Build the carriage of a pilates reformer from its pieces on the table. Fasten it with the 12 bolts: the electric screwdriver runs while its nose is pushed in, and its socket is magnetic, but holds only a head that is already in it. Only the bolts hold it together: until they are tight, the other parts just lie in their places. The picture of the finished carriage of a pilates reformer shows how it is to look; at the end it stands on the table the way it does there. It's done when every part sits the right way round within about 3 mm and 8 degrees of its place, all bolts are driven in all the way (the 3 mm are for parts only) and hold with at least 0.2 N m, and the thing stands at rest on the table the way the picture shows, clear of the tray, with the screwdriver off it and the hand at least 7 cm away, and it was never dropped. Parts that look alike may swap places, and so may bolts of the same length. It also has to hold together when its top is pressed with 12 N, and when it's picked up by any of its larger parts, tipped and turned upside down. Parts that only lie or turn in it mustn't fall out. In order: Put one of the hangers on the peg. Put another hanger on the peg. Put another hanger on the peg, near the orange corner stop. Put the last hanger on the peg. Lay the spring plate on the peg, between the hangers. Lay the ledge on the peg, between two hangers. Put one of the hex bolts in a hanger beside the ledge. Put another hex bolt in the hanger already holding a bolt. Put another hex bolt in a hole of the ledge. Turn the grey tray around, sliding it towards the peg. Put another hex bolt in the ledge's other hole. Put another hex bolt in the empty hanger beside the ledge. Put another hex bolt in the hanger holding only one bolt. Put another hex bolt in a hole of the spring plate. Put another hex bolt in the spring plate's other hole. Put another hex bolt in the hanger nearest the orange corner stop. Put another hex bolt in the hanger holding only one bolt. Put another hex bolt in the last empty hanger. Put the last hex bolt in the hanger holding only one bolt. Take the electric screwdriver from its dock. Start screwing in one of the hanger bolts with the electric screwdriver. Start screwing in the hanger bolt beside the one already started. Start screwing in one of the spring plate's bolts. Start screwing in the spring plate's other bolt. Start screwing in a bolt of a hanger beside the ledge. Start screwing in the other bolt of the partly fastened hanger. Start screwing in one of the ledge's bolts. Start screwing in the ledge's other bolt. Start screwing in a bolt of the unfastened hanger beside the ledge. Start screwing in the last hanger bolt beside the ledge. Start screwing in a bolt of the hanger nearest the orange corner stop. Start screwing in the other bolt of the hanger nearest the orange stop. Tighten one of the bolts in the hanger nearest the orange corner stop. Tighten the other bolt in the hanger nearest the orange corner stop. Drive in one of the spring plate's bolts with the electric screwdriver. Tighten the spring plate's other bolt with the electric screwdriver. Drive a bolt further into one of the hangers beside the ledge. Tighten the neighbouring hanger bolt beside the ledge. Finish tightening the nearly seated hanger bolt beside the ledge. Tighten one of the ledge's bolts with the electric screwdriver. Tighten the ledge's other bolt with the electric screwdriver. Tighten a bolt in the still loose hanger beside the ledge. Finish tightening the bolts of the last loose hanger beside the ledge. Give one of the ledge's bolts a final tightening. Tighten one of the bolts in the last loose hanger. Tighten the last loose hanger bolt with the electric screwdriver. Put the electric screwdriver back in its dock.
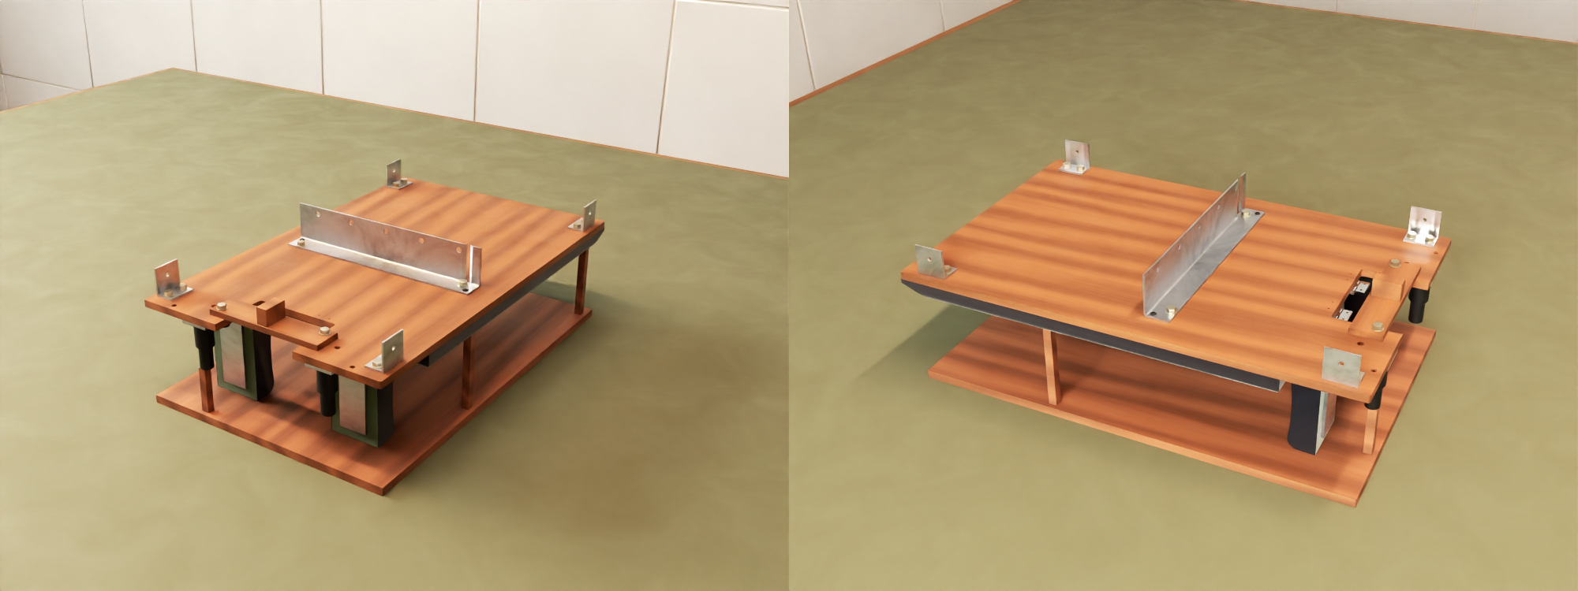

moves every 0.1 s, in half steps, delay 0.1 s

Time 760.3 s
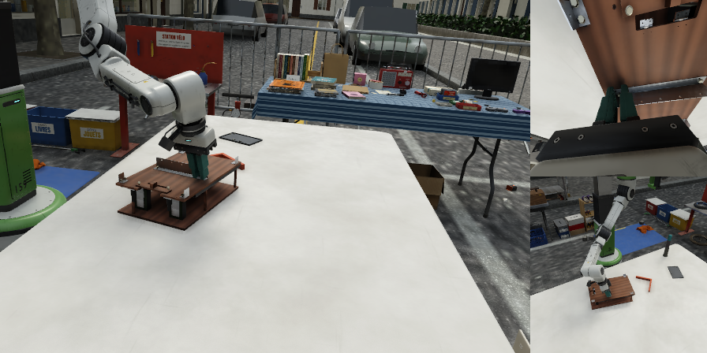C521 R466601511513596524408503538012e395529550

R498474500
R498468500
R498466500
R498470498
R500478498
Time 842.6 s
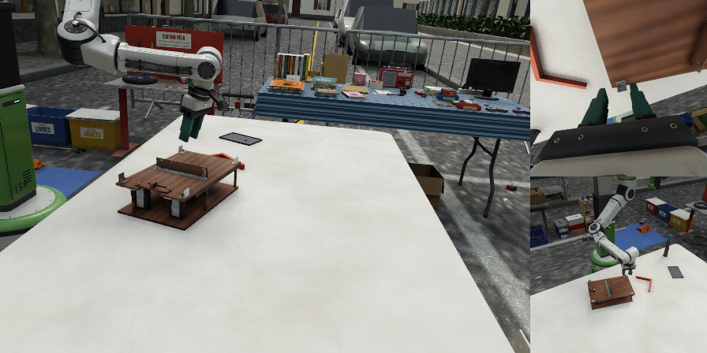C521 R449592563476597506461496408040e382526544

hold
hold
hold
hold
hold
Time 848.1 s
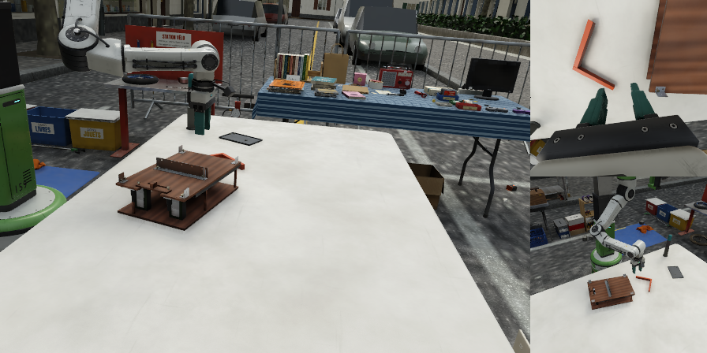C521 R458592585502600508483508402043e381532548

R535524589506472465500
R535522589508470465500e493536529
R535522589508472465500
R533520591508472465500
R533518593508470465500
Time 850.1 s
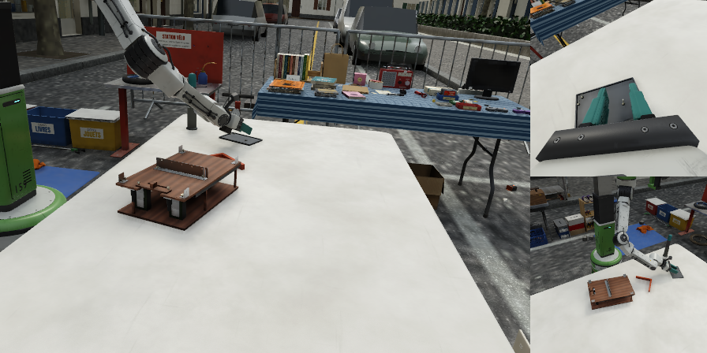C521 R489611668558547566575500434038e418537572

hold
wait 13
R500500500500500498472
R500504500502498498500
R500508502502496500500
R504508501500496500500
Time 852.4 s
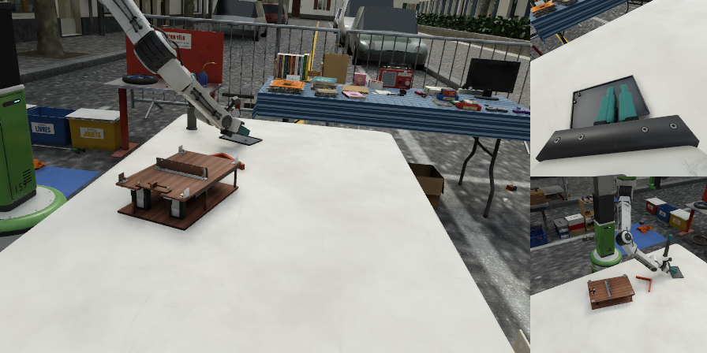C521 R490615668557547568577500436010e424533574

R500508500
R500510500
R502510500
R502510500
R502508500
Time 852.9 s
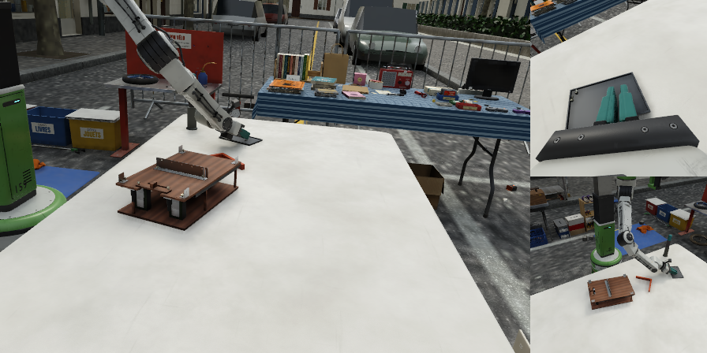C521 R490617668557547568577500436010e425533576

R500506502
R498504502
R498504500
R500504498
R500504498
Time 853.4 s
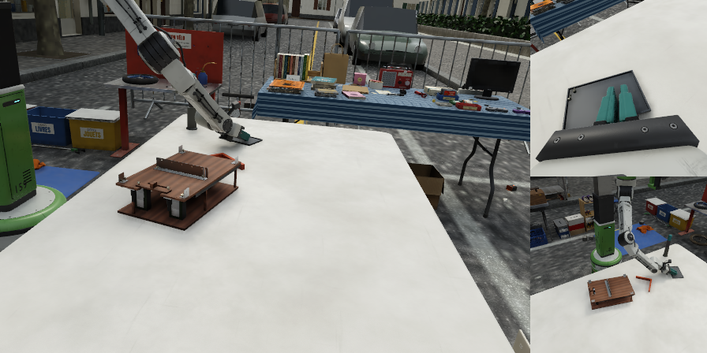C521 R490619668557547568576500436010e426533578

R500504498
R500506500
R500500500
hold
hold
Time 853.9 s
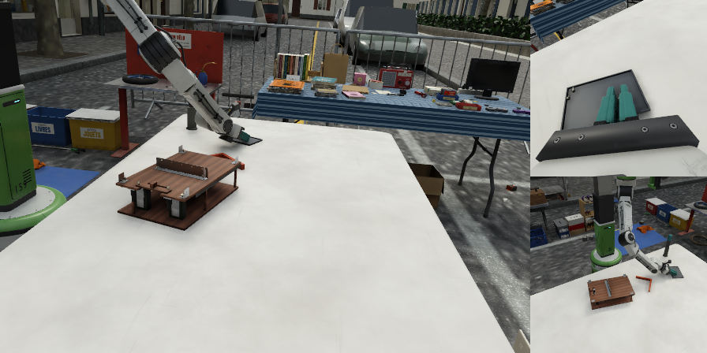C521 R490619668557546568576500436010e426533578

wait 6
R500498502
R500496502500500500490
hold
hold
hold
hold
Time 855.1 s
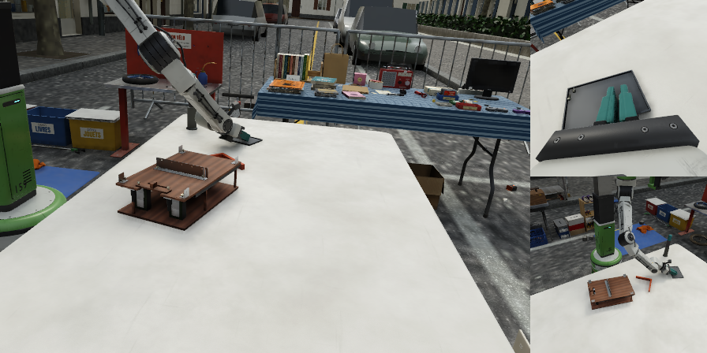C521 R490619668557547568576500436010e426533578

hold
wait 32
R498496500
R498490500
R498480498500500502500
R497468493499502504500
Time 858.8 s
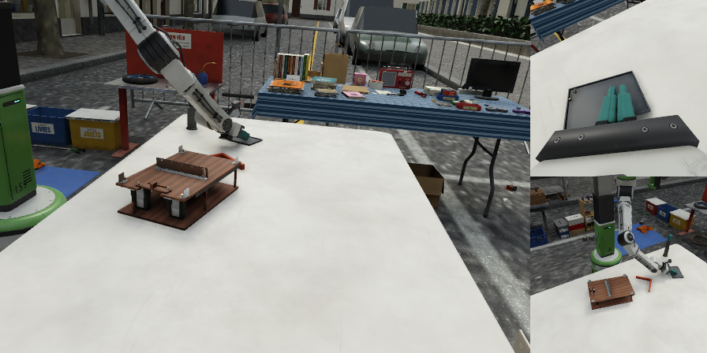C521 R490618668557547568576500436006e426533577

R494462479499506508500
R485464459500512514500
R478470439500518522500e390540444
R475474423501522529500
R473478410501526531500
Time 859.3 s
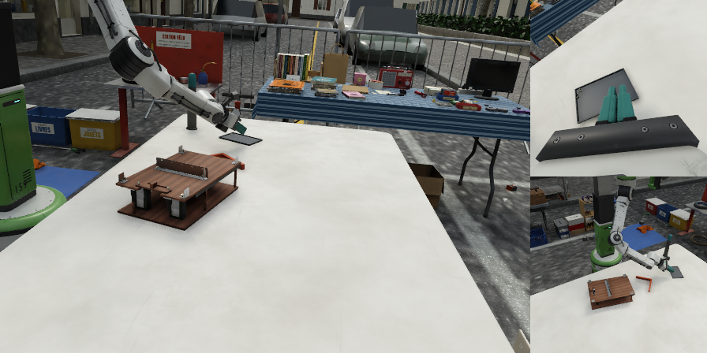C521 R486609657557555561568510428006e409538566

R467484407500528533500
R465486407498528534500
R465488407498526536500
R465488407500526536500
R466490405500528535500
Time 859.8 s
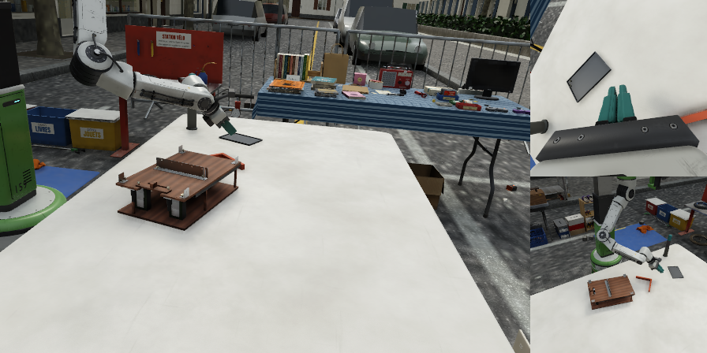C521 R478605634552570549545526414006e384542557

R466490405498528534500
R465488407498526534500
R463486408498526534500
R463484408500528536500
R463482408500528536500
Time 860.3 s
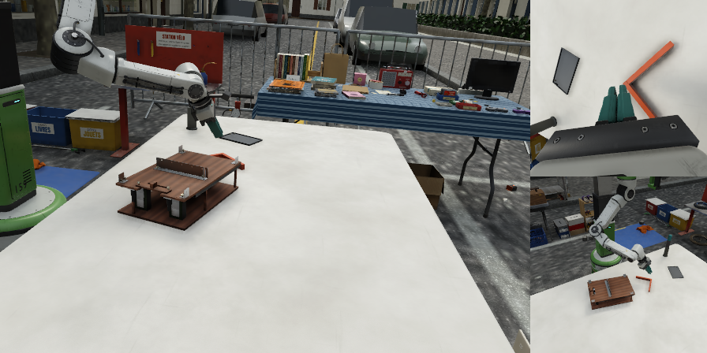C521 R467601607536586536509535407006e376533548

R462482406498528534500
R460482406498526534500
R463480408500526535500
R465476411500526535500
R464472415498526532500e495462481
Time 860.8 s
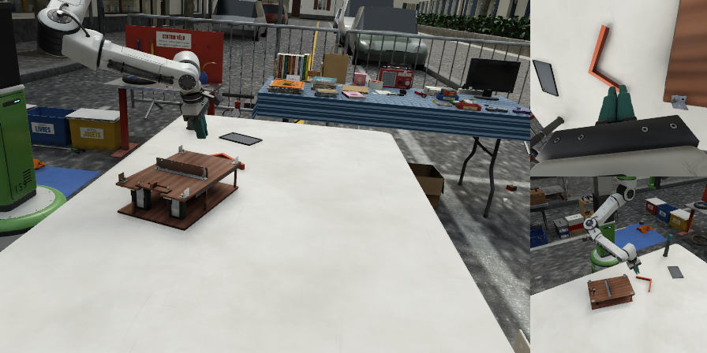C521 R457595582515594529474532409006e372521539

R464474417499526530500
R465482421499524530500
R469490434499520526500
R480498452499514518500
R489502472500508512500
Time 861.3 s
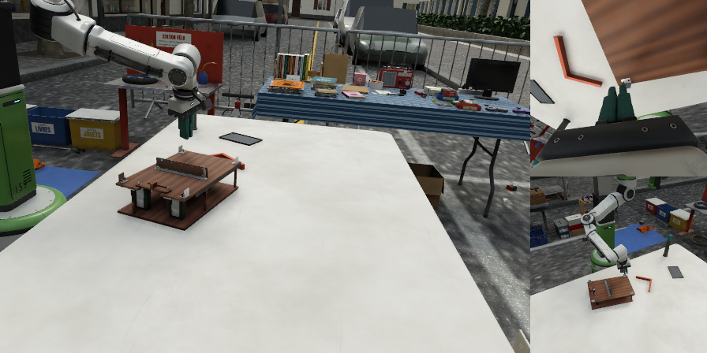C521 R447590562496596528448522418006e371512535

R496502489
hold
R500500500
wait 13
R500502500
R500506502
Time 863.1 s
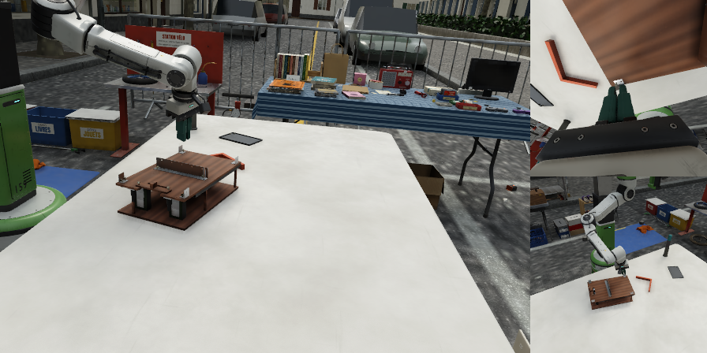C521 R447591559493596528445519419006e372511535

R499510504
R500510502
R502510502498500500500
R502510502
R500510502
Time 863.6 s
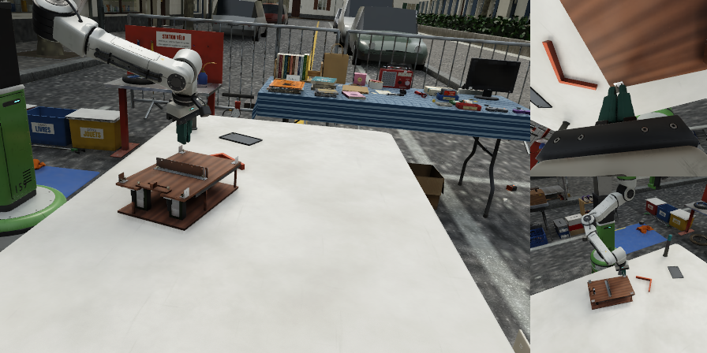C521 R447594560493596527445519419006e372512535

R498510500
R500510500
R502510500
R502512502
R500512502
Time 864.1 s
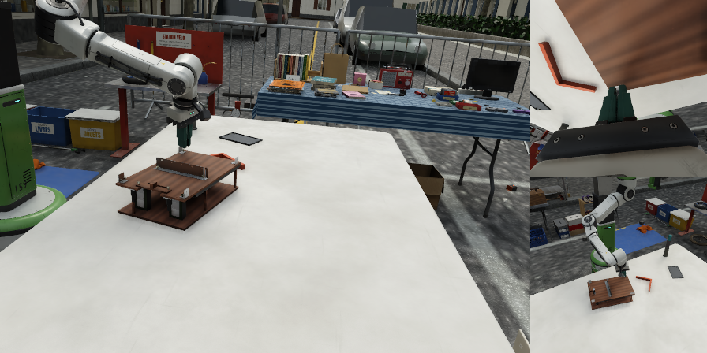C521 R447596560493596527445519419006e373513536

R500510502
R500510500
R500510500
R500508500
R500508502
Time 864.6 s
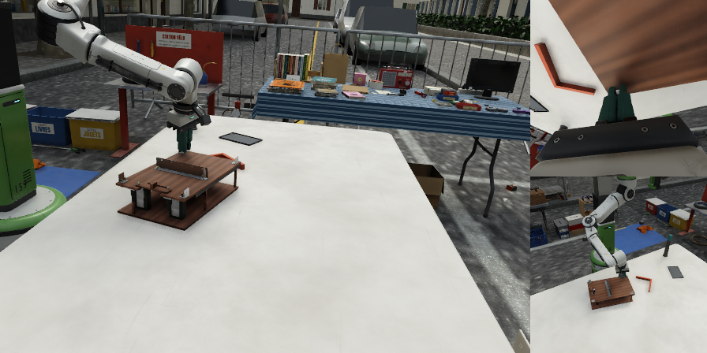C521 R447600560493596527445519419006e374515537

R500506502
R500504500
R500504500
hold
R500498500
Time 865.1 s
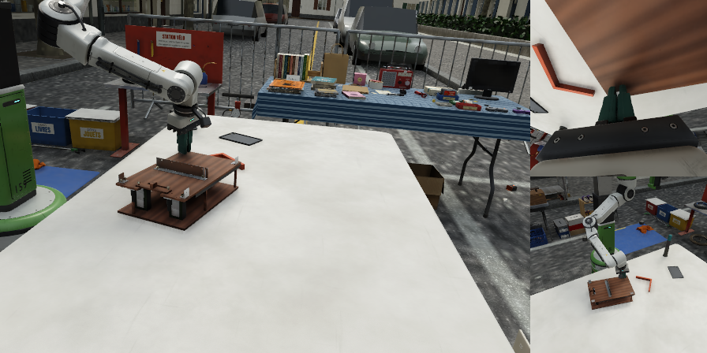C521 R447601560493596527445519419006e374516537

R500498500
hold
hold
hold
hold
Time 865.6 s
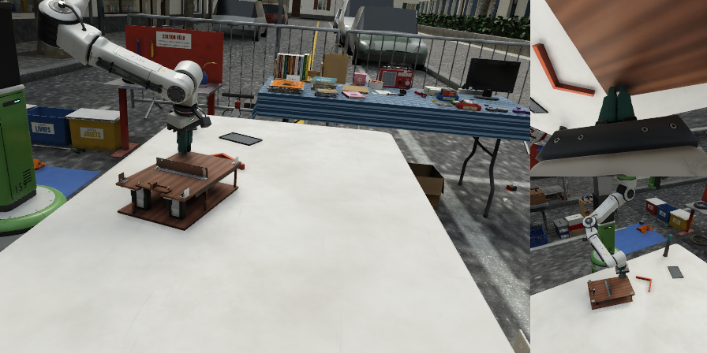C521 R447601560493596527445519419006e374516537

hold
hold
hold
R498500500
R496500497
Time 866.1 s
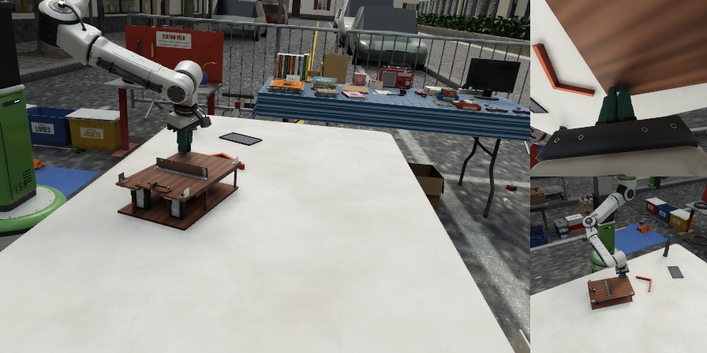C521 R447601560493596527445519419006e374516537

hold
R498500498
R496500497
hold
R500502500
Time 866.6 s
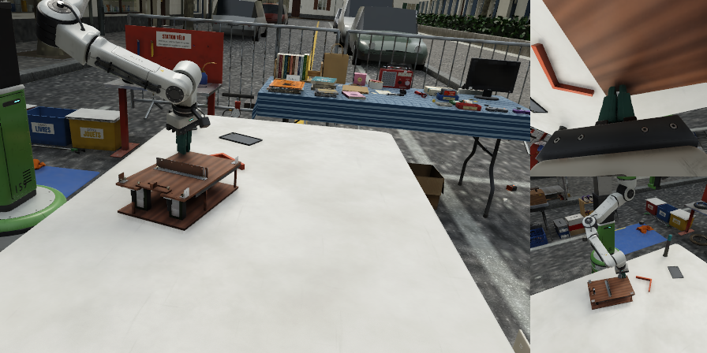C521 R446601560493596527445519419006e373516537

R502502502
hold
hold
hold
hold
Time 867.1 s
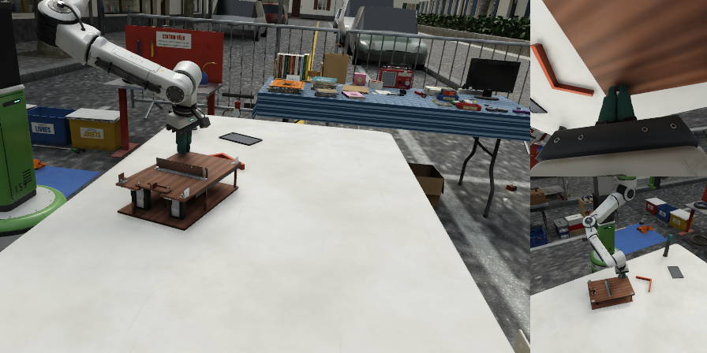C521 R446601560493596527445519419006e374516537

hold
hold
R500500500
R500500500497500504500
R502502500495500507500
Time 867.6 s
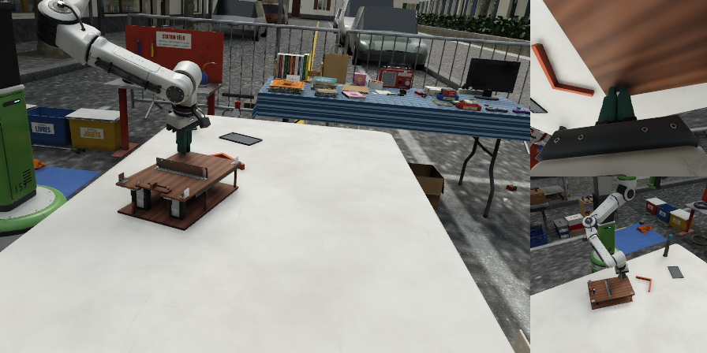C521 R447601560493596527445519419006e374516537

R502502500494500509500
R502500500494500509500
R502500500494500509500
R500500500494500509500
R500500500
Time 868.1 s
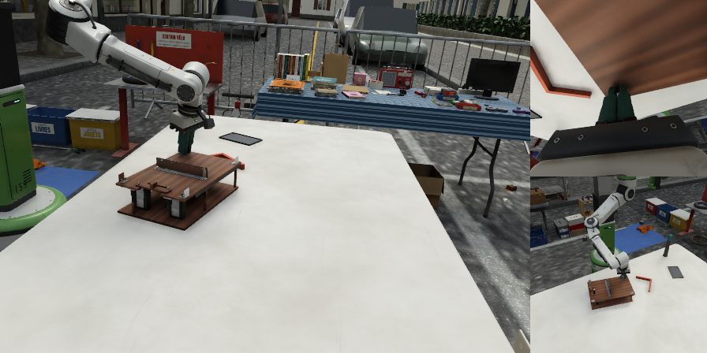C521 R447602560485596522444510418006e380514537

hold
hold
R500500502
hold
hold
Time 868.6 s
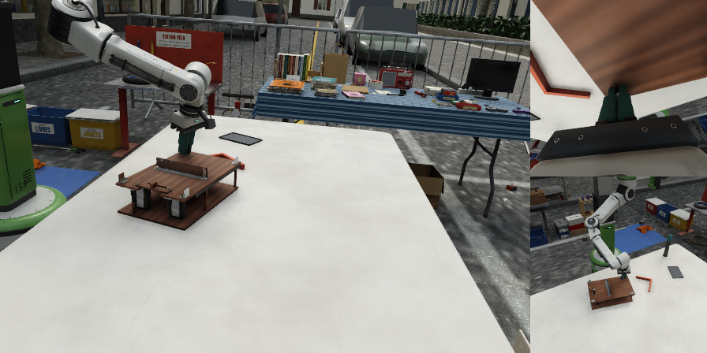C521 R447602560483596521444508418006e381514537

R500500500
hold
hold
hold
hold
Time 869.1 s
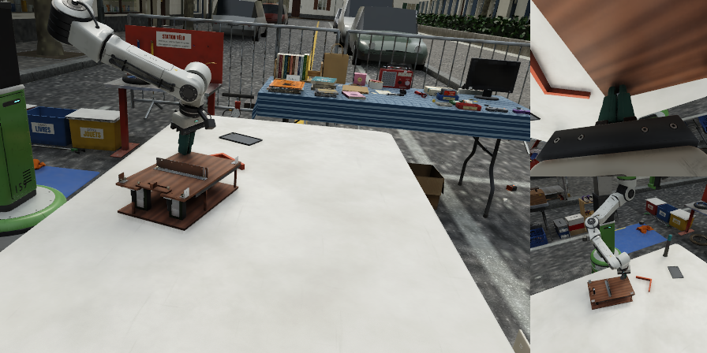C521 R447602560483596521444508418006e381514537

hold
hold
R500500498500500500515
R500500498500500500506
hold
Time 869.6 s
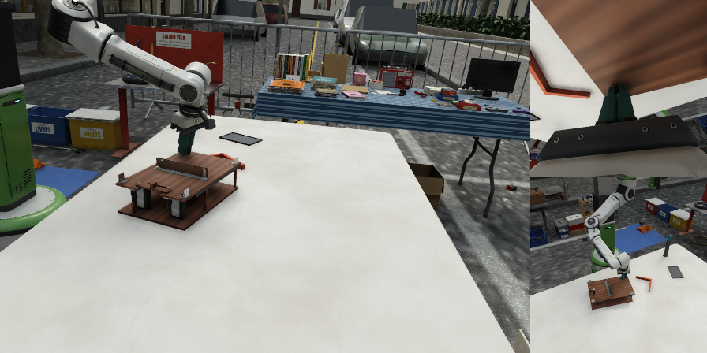C521 R447602560483596521444508418006e381514537

hold
R500500500
R500496500
R500492500500500500519
R500482500
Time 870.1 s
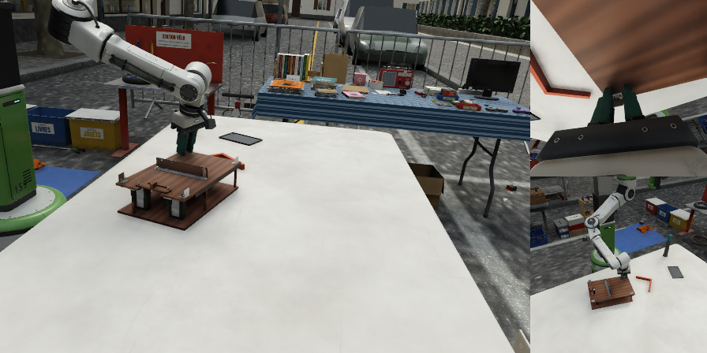C521 R447601560483596521444508418021e381513537

R500474500
R500468498
R503466496
R504470499
R502478500
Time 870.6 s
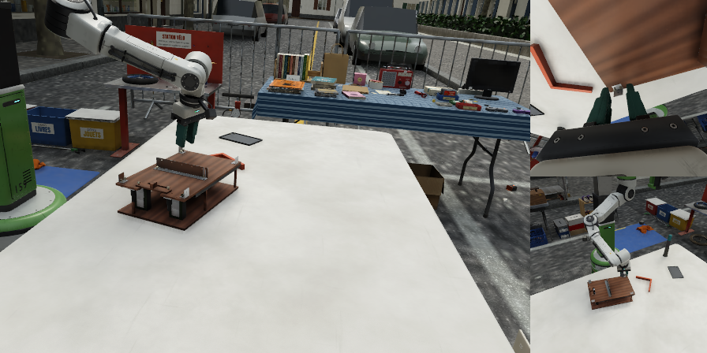C521 R448594559483596521444508418034e381510535

R500488498
R500496498
hold
hold
hold
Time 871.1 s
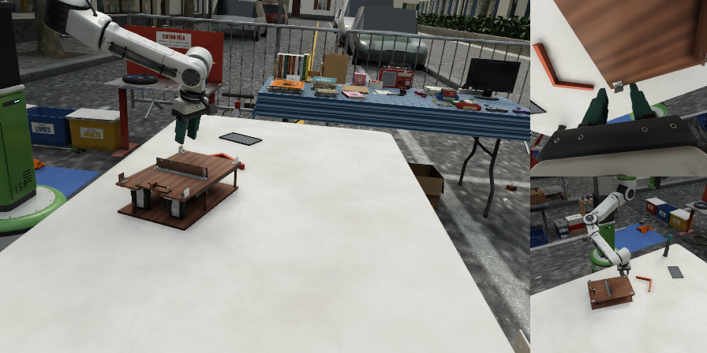C521 R448592559483596521444508418040e381508535

hold
hold
hold
hold
hold
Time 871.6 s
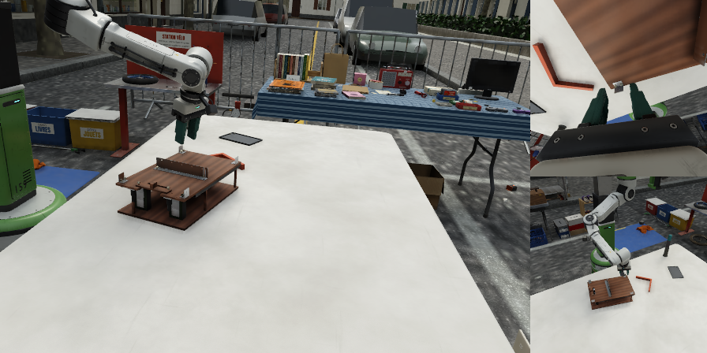C521 R448592559483596521444508418040e381508535

hold
hold
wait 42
R501498508500498500503
R504496521498494498500
R507496542498486498500
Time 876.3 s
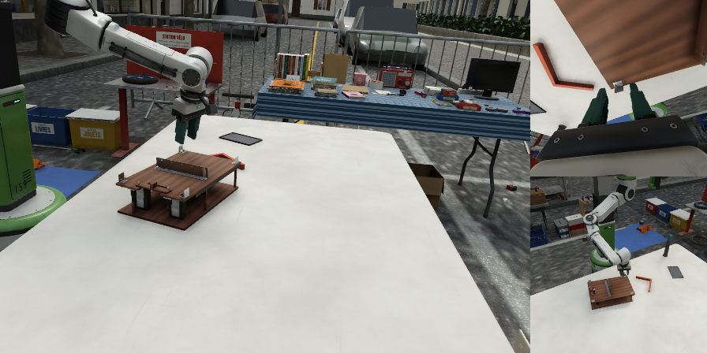C521 R448592560483596521444508417040e381508535

R511498563501478496500
R513508579501472494503
R514518586499468494495e542520517
R515524588499468494500
R517526588499468494500
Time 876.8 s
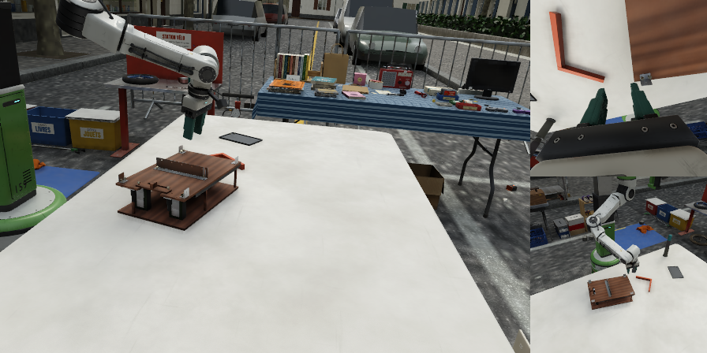C521 R451593574483597517461510409043e389510537

R516526592499466494505
R518522594499466494500
R518518594501466494500
R516516592501466494500e560520543
R516516592499466492500
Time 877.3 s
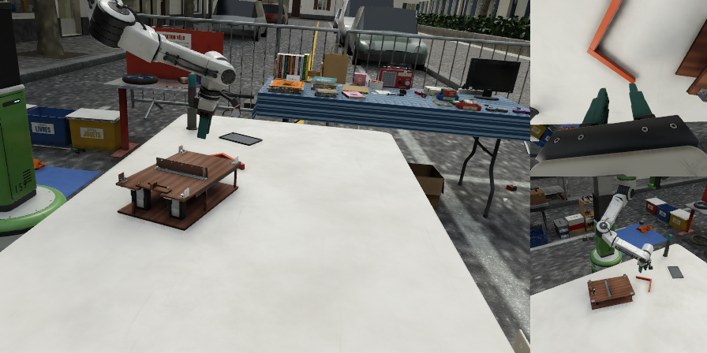C521 R456600602484598511495510401038e405515546

R518518594499466492500
R516518596499466494500
R517516598499466494500
R518514596499466492500
R518516594501466492500e552516572
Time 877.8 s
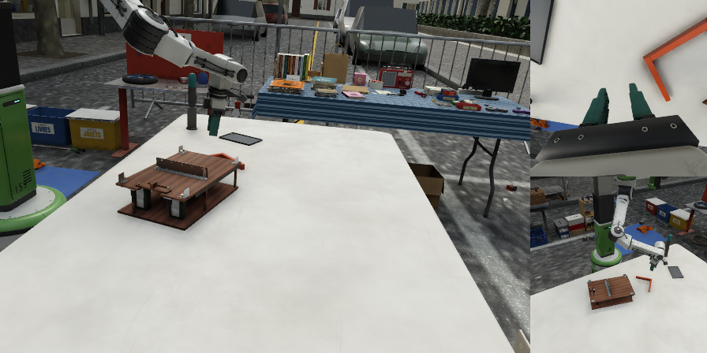C521 R461605628488599505527509404038e423519561

R520516593501468494500
R520514595499468494500
R518512596499466492500
R520514595501466492500
R520516593501466492500
